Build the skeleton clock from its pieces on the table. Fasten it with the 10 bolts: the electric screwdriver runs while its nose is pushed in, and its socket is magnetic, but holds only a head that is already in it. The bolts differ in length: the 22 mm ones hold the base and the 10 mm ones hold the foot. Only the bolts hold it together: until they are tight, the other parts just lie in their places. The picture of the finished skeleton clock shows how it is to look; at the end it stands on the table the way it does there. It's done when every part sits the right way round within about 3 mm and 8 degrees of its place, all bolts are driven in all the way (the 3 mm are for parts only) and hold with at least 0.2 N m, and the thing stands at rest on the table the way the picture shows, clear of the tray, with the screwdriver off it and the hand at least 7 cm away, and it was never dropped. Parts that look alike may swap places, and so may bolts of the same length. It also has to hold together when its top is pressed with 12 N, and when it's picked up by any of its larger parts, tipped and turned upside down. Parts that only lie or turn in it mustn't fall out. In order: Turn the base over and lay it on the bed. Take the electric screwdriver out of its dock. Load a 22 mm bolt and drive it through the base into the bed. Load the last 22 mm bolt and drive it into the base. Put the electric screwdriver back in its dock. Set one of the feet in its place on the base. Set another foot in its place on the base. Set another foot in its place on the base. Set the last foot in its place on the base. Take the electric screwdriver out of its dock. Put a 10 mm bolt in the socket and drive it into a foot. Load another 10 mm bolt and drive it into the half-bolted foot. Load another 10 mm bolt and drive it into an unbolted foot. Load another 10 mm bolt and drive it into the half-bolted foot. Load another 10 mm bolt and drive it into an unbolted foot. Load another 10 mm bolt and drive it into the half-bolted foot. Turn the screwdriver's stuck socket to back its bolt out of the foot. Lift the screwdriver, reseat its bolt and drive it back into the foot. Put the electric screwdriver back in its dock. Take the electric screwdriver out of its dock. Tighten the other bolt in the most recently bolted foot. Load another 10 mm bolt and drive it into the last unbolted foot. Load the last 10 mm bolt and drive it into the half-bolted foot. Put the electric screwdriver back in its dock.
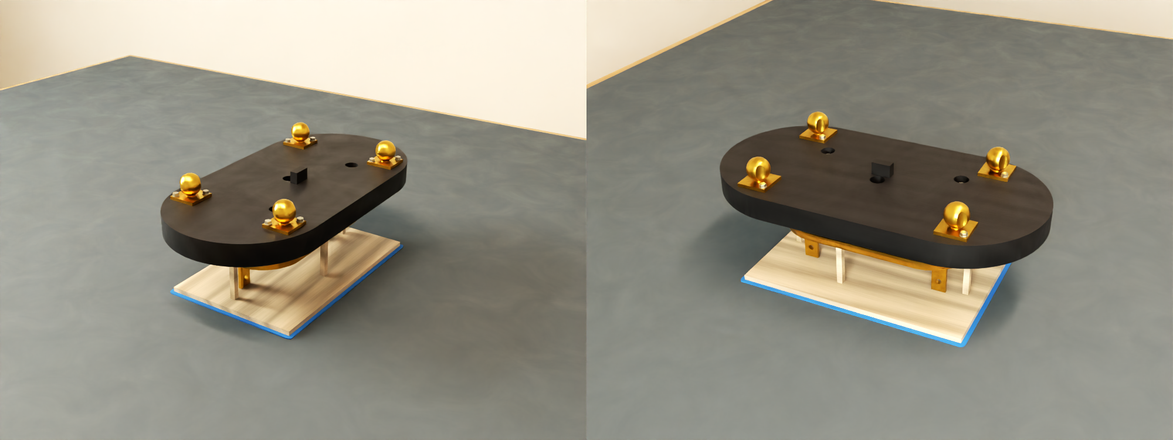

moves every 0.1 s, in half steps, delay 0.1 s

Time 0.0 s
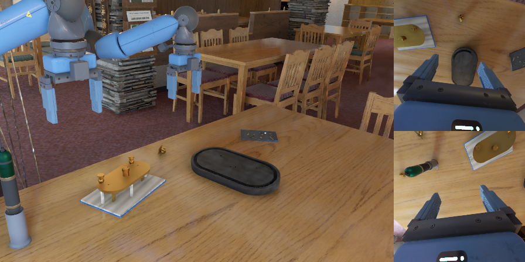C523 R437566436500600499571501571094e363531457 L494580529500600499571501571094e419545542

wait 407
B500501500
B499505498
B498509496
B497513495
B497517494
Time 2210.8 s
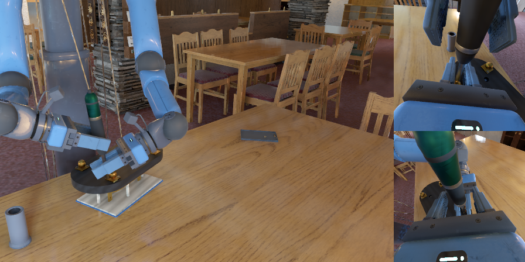C523 R447587453582538542546500411059e371570503 L439607449416540463460502592022e465561544

hold
hold
hold
hold
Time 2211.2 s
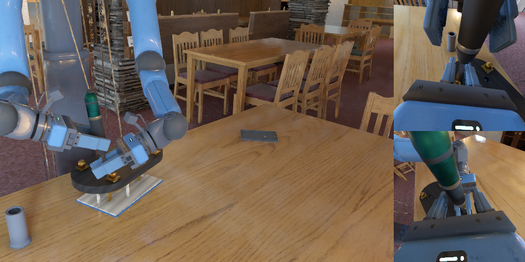C523 R447587453582538542546500411059e371570503 L439607449416540463460502592022e465561544

hold
hold
hold
hold
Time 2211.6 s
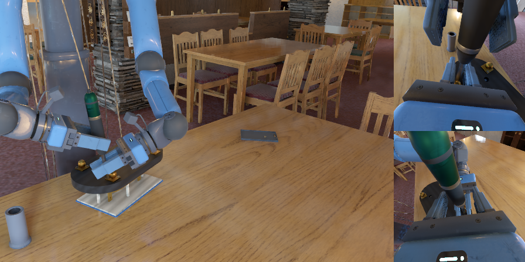C523 R447587453582538542546500411059e371570503 L439607449416540463460502592022e465561544

hold
hold
hold
hold
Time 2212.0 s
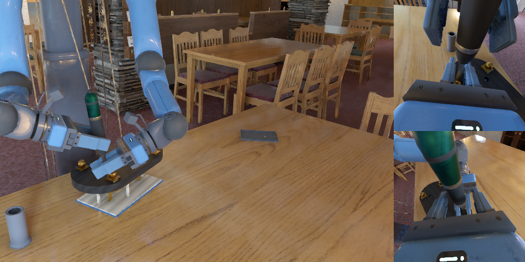C523 R447587453582538542546500411059e371570503 L439607449416540463460502592022e465561544

hold
hold
hold
hold
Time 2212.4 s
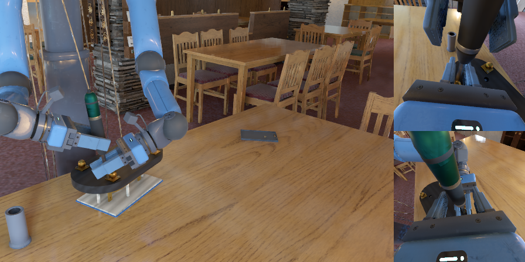C523 R447587453582538542546500411059e371570503 L439607449416540463460502592022e465561544

hold
hold
hold
hold
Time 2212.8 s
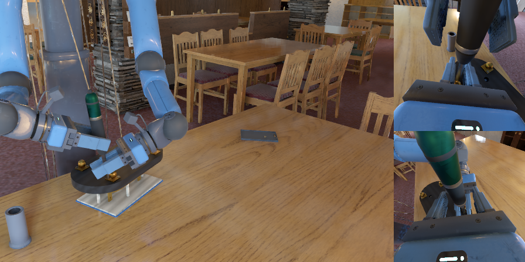C523 R447587453582538542546500411059e371570503 L439607449416540463460502592022e465561544

hold
hold
hold
hold
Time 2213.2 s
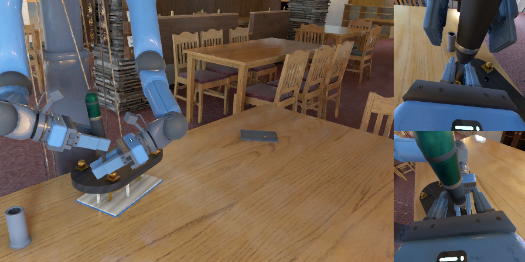C523 R447587453582538542546500411059e371570503 L439607449416540463460502592022e465561544

hold
hold
hold
hold
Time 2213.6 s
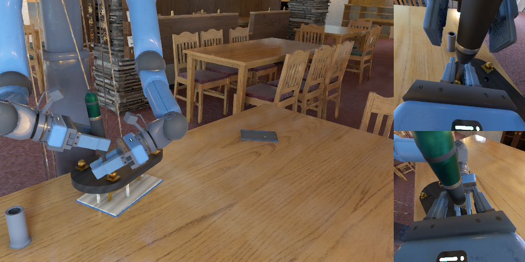C523 R447587453582538542546500411059e371570503 L439607449416540463460502592022e465561544

hold
L498498500500500502500
L498498502501500504478
L500498502
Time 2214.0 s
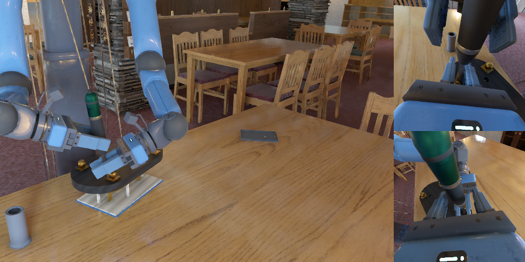C523 R447587453582538542546500411059e371570503 L439607449416539463460502592022e465561544

hold
hold
hold
hold
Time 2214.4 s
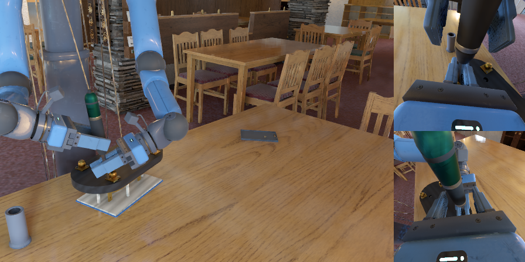C523 R447587453582538542546500411059e371570503 L439607450416539463460501592014e465560544

hold
hold
hold
hold
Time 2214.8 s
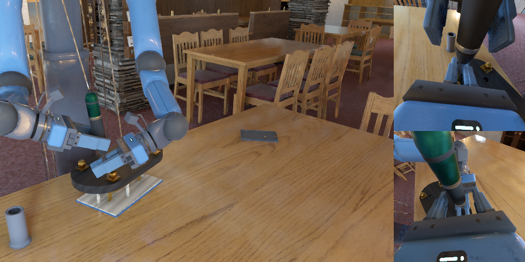C523 R447587453582538542546500411059e371570503 L439607450416539463460501592014e465561544

L500500498500498500500
L499500496500492500500
L501500496498488502500
L501500496498486500500
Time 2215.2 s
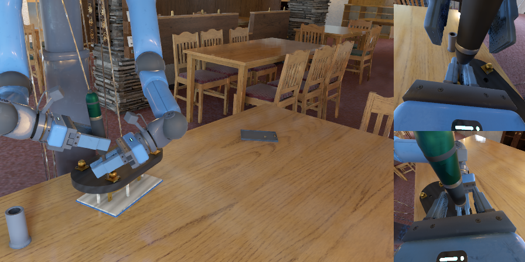C523 R447587453582538542546500411059e371570503 L440607449417539460457501590014e465561545

L501500496500486500500
L501500496500486502500
L501500496498486502500
L501500496498486500500
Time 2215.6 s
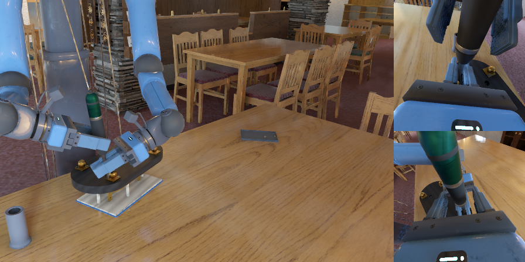C523 R447587453582538542546500411059e371570503 L440607449422539451448501585014e463564550

L501500496498486500500
L501500496500486502500
L501500496500486502500
L501500496498486500500
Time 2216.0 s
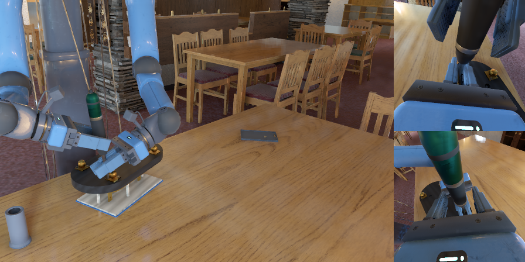C523 R447587453582538542546500411059e371570503 L441607448428539443439502579014e461567555

L502500498498486500500
L502500498500488502500
L502500498500488502500
L502500498498486500500
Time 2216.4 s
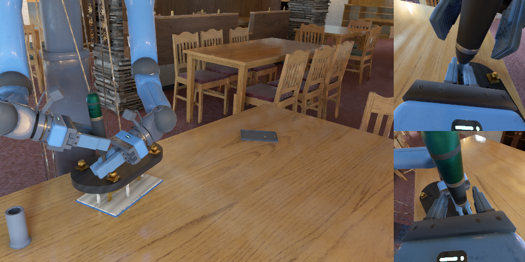C523 R447587453582538542546500411059e371570503 L441607447434539436431502573014e459569560

L502500498498486500500
L502500498500486500500
L502500498500486500500
L502500498498486500500
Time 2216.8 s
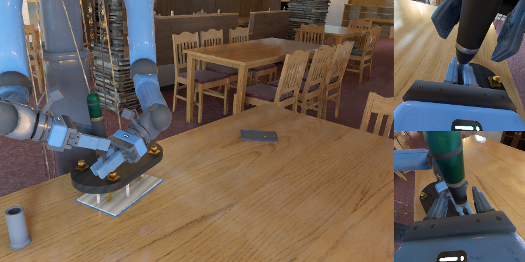C523 R447587453582538542546500411059e371570503 L442607447441539429424502565014e457570564

L502500498498486500500
L504500497498486500500
L502500498498486502500
L502500498500486502500
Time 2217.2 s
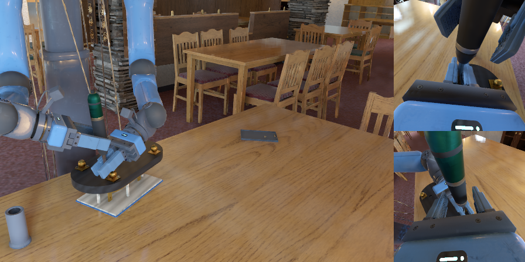C523 R447587453582538542546500411059e371570503 L443607447449539423417503556014e456571568

L502500498500488500500
L502500498498488500500
L502500498498486500500
L501500496500486500500
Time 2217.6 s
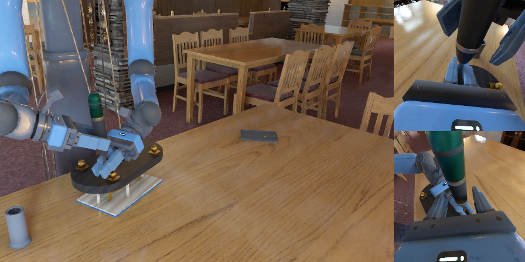C523 R447587453582538542546500411059e371570503 L443607446457539419412503548014e454572571

L502500498498490500500
L500500498
hold
hold
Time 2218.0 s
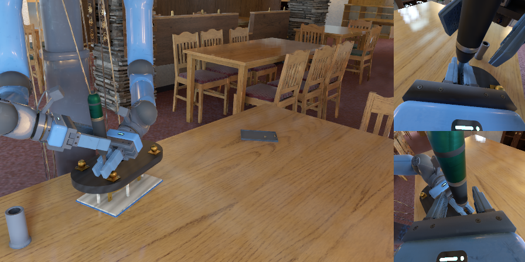C523 R447587453582538542546500411059e371570503 L444607446462539416409503542014e453573573

L497500496500500502500
hold
hold
hold
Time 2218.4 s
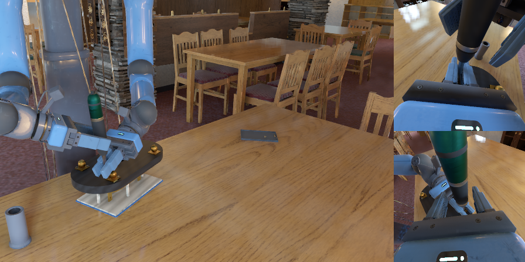C523 R447587453582539542546500411059e371570503 L444607446462539416409503542014e453573573

hold
hold
hold
L497500496
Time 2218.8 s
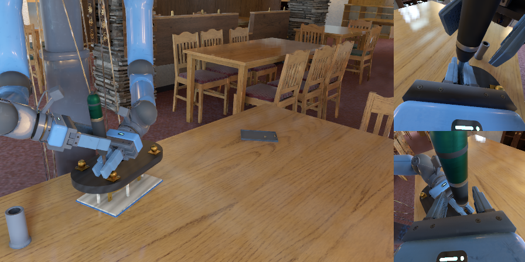C523 R447587453582539542546499411059e371570503 L444607446462539416409503542014e453573573

hold
hold
hold
hold
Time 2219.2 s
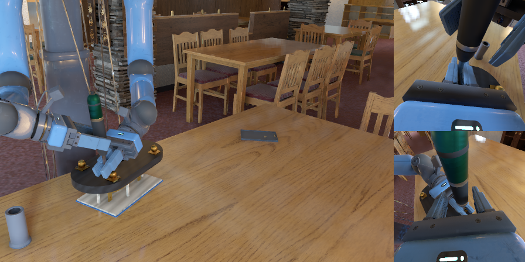C523 R447587453582539542546500411059e371570503 L444607446462539416409502542014e453573573

hold
hold
hold
hold
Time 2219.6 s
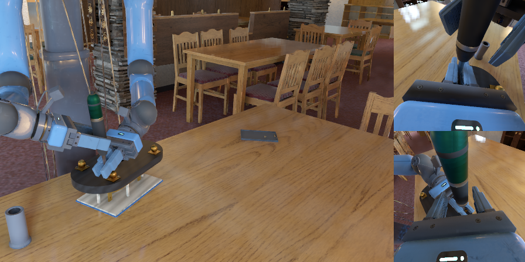C523 R447587453582539542546500411059e371570503 L444607446462539416409503542014e453573573

hold
hold
hold
hold
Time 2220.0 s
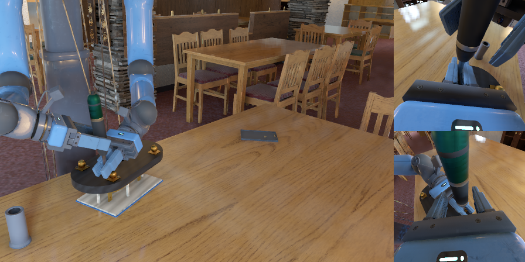C523 R447587453582539542546500411059e371570503 L444607446462539416409502542014e453573573

hold
hold
hold
hold
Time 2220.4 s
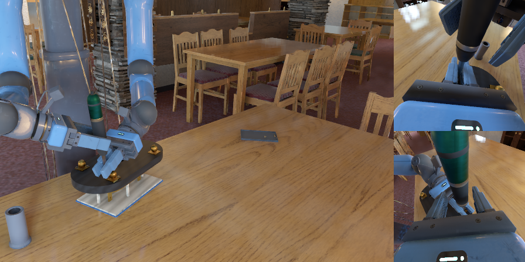C523 R447587453582539542546500411059e371570503 L444607446462539416409502542014e453573573

hold
hold
hold
hold
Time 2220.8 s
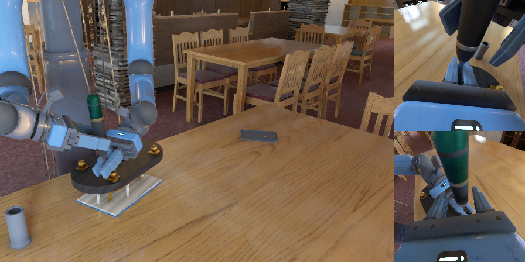C523 R447587453582539542546500411059e371570503 L444607446462539416409503542014e453573573

hold
hold
hold
hold
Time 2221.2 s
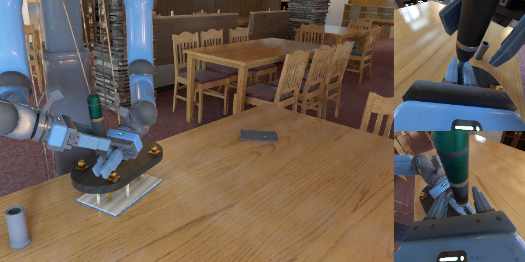C523 R447587453582539542546500411059e371570503 L444607446462539416409502542014e453573573

hold
hold
hold
hold
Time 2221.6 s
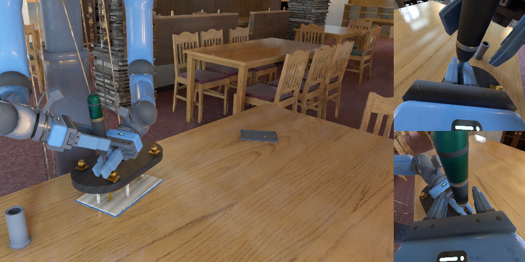C523 R447587453582539542546500411059e371570503 L444607446462539416409502542014e453573573

hold
hold
hold
hold
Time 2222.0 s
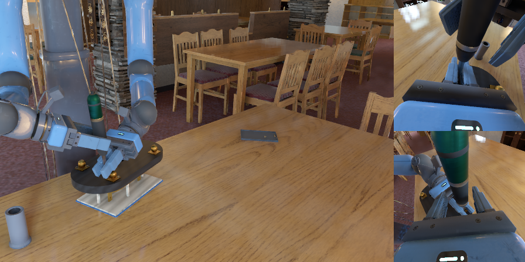C523 R447587453582539542546500411059e371570503 L444607446462539416409503542014e453573573

hold
hold
hold
hold
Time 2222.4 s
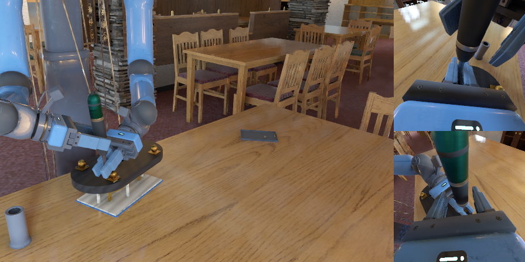C523 R447587453582539542546500411059e371570503 L444607446462539416409502542014e453573573

hold
hold
hold
hold
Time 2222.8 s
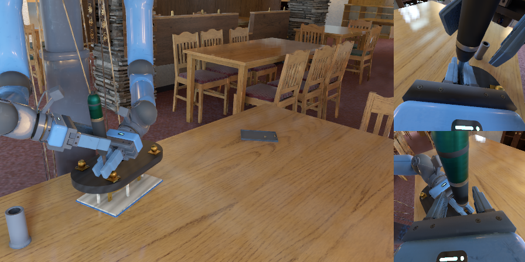C523 R447587453582539542546500411059e371570503 L444607446462539416409502542014e453573573

hold
hold
hold
hold
